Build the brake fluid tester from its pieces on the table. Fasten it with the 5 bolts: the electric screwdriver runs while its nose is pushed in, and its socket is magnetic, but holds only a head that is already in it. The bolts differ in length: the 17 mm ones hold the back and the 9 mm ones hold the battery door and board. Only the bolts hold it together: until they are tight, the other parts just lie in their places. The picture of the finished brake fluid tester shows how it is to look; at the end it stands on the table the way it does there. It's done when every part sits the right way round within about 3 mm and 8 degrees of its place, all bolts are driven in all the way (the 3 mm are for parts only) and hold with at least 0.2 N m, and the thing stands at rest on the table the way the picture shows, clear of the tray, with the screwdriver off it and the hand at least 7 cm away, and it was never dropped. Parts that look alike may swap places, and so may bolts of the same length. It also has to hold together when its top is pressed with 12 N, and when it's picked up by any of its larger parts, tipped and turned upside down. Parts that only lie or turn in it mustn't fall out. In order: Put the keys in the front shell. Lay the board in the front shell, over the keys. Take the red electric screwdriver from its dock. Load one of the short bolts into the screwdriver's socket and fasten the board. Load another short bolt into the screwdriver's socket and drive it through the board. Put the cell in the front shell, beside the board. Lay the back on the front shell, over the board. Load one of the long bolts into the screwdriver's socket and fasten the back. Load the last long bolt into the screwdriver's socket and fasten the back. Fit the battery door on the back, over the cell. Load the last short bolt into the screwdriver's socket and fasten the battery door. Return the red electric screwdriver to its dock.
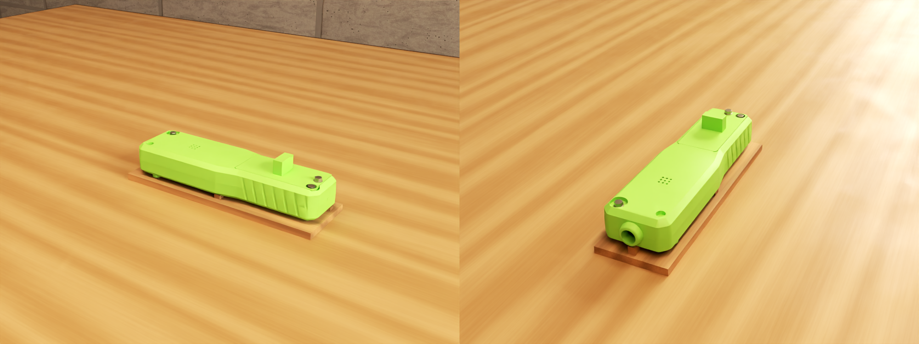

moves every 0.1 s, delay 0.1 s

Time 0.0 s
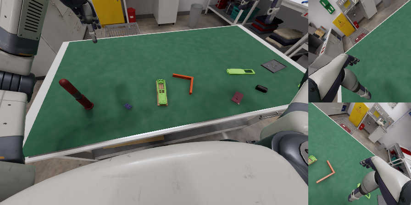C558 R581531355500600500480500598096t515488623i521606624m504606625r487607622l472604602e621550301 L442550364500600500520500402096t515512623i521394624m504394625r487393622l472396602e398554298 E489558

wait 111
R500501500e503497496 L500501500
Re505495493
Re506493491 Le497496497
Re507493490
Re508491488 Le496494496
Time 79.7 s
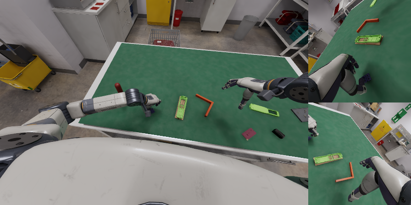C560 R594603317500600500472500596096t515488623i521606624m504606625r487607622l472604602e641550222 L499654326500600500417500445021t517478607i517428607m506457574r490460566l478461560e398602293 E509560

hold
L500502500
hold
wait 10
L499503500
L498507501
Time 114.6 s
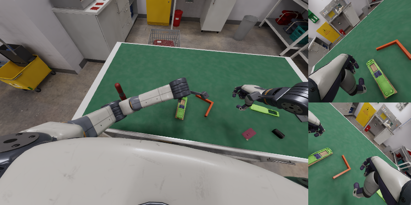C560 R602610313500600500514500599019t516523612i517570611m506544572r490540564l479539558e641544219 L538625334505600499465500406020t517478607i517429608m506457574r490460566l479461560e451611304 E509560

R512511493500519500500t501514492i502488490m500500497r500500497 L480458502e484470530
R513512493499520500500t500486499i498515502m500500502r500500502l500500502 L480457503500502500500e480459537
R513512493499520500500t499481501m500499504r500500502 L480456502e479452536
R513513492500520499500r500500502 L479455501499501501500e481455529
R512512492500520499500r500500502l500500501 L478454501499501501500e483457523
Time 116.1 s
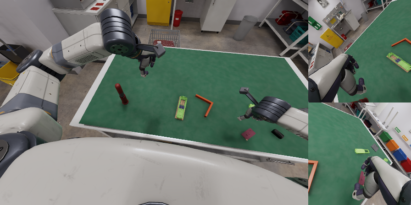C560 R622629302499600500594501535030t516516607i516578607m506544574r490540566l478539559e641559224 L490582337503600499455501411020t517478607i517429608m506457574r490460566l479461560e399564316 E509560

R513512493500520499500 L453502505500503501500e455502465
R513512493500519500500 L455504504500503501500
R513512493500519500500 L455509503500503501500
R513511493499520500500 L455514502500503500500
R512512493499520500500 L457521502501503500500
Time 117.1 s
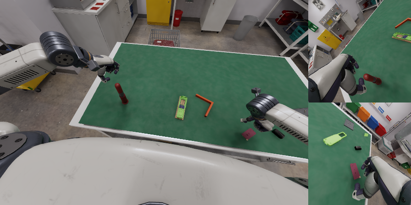C560 R635641295500600501594501465030t516516607i516578607m506544574r490540566l478539559e639570229 L445597341501600500446500416020t517478607i517429608m506457574r490460566l479461560e364554272 E509560

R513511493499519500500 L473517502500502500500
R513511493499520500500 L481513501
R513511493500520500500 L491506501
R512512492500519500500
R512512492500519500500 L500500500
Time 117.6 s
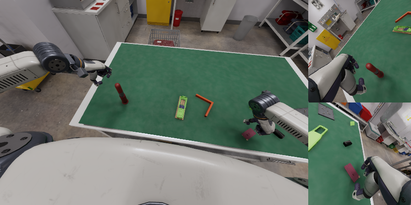C560 R642646291500600500576501435030t516516607i516578607m506544574r490540566l478539559e638575231 L436603342501600500445500417020t517478607i517429608m506457574r490460566l479461560e362550265 E509560

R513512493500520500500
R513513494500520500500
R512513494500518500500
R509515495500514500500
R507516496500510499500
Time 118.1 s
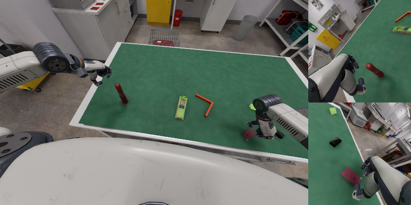C560 R647652288499600501553501415030t516516607i516578607m506544574r490540566l478539559e636579232 L436603342501600500445500417020t517478607i517429608m506457574r490460566l479461560e362550265 E509560

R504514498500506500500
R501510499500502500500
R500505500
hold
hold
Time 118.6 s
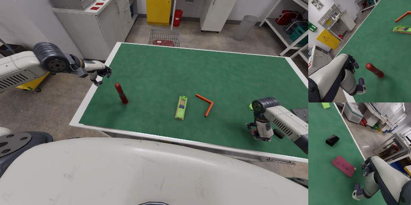C560 R649658287500600501547501412030t516516607i516578607m506544574r490540566l478539559e635582233 L436603342501600500445500417020t517478607i517429608m506457574r490460566l479461560e362550265 E509560

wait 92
R500496500
R500490501
R502483501500501500500
R507478501500502500500
R517484503500504500500
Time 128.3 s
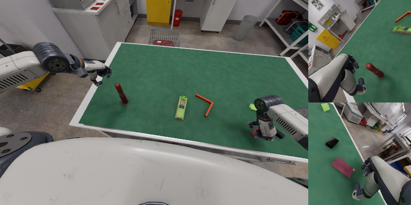C560 R649653288500600500546500411030t516516607i516578607m506544574r490540566l478539559e635581233 L436603342501600500445500417020t517478607i517429608m506457574r490460566l479461560e362550265 E509560

R528498507500506500500
R530511507499506500500
R526518506499505500500
R516518504500503500500
R508514501
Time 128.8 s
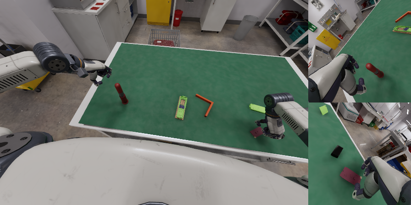C560 R662655290499600500538500407030t516516607i516578607m506544574r490540566l478539559e634583237 L436603342501600500445500417020t517478607i517429608m506457574r490460566l479461560e362550265 E509560

R503508500
hold
hold
hold
hold
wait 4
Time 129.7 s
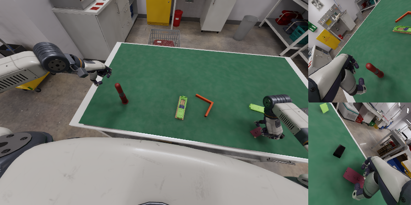C560 R663658290500600500537500407030t516516607i516578607m506544574r490540566l478539559e633585239 L436603342501600500445500417020t517478607i517429608m506457574r490460566l479461560e362550265 E509560

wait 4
R500501500
R500505500
R499510500e499501503
R499515500
R500516500
R500515499
